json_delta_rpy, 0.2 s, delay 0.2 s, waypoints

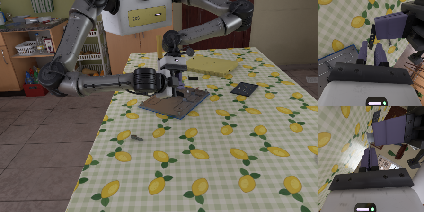R 442 -127 184, -9 90 -43, -50 33 80, 1. L 395 -105 176, 50 -33 -80, -21 -94 26, 21. Base. Camera 1109 -697 571, -72 51 -47, 60 80 -6

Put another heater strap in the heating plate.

{"right": {"position": {"x": -0.2, "y": 0.1, "z": 0.1}, "rotation": {"roll": -0.9, "pitch": 0.4, "yaw": 0.1}, "grip": 0.00}, "left": {"position": {"x": 6.0, "y": -2.0, "z": -6.0}, "rotation": {"roll": -0.1, "pitch": 0.3, "yaw": 0.2}}, "base": {"forward": 0.0, "left": -0.1, "turn_left": 0.0}}
